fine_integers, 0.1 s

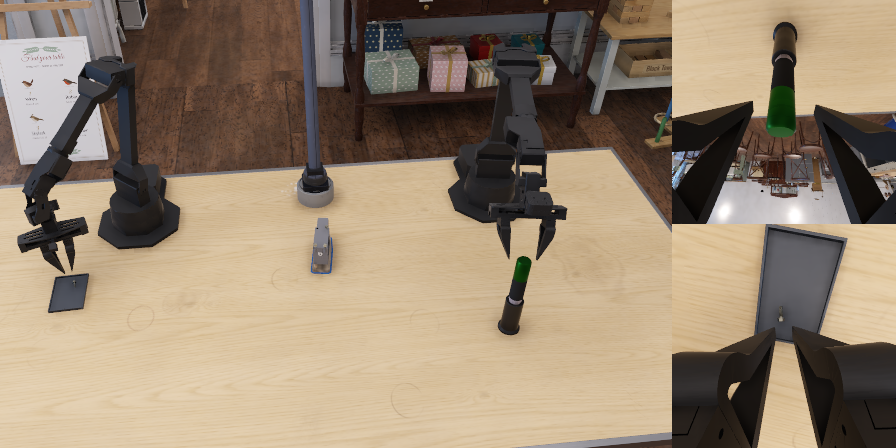R 266 -608 50, 15 11 -98, 29 -95 -6, 15. L 496 395 200, 48 -8 -87, 16 99 0, 56. Camera 1480 -94 1152, -76 8 -64, 10 99 0
26621,-60760,4997,-30146,-4446,-2479,1524,49569,39466,20047,2167,26236,-539,5579

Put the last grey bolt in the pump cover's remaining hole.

26760,-60448,3820,-30071,-4439,-2387,1538,49571,39451,20035,2197,26253,-526,5579
